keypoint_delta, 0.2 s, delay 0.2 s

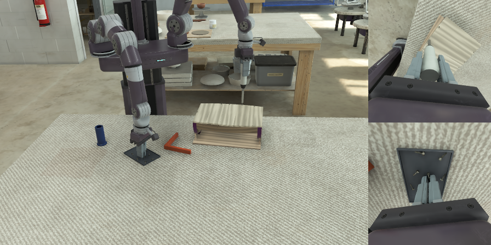R -226 821 1285, -10 99 6, -53 0 -85, 6. L 259 554 1546, -1 100 0, 14 0 -99, 34. Base. Camera 841, -2 46 89, 100 4 0

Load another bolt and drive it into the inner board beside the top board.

R499504500504501504499500497 L500502500499501510502501490
